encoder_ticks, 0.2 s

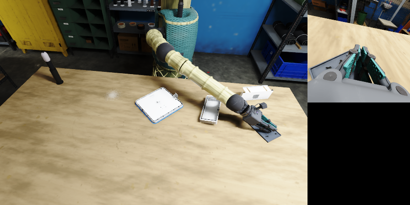R joints 107 1 58 52 -10 -22 -52, 1048 276 34, 45 78 -45, 86 -50 -1, 6. Torso joints 299. Base. Camera 1467 -364 750, -68 7 -73, 11 99 -1
3265,2059,2709,2637,1937,1801,1453,6,299,0,0,2048

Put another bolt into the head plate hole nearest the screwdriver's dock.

3265,2059,2709,2636,1937,1801,1453,0,299,0,0,2048
